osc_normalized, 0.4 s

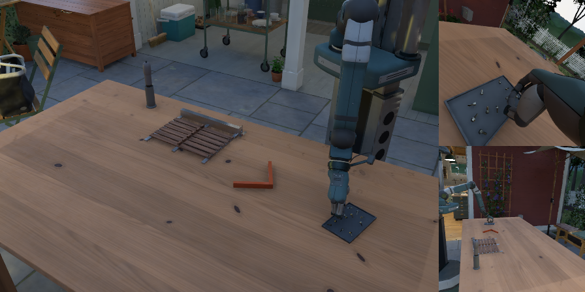R 467 429 21, -6 17 -98, 85 52 4, 0, tips 18 39 106, 19 51 108, 7 45 63. Base. Camera 1239 1015 880, -43 -71 -55, -85 52 -1

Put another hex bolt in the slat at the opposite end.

[0.249, -0.234, 0.205, -0.001, 0.004, -0.155, 1.00, 0.000, 0.000, 0.000, 0.000, 0.000, 0.000, 0.000, 0.000, 0.000, 0.000, 0.000, 0.000]
